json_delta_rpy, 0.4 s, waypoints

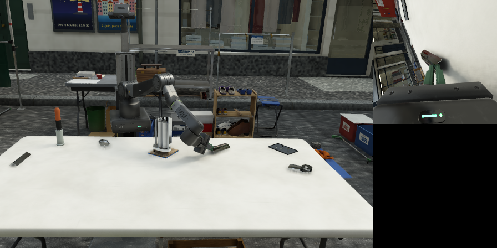R 627 402 795, -45 73 -51, 26 -43 -86, 5. Base. Camera 2321 -213 1518, -92 25 -31, 26 97 2

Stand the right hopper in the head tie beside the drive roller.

{"arm": {"position": {"x": -2.9, "y": 3.4, "z": 15.5}, "rotation": {"roll": 5.3, "pitch": 3.1, "yaw": 0.2}, "grip": 0.02}, "base": {"forward": 0.0, "left": 0.1, "turn_left": 0.0}}
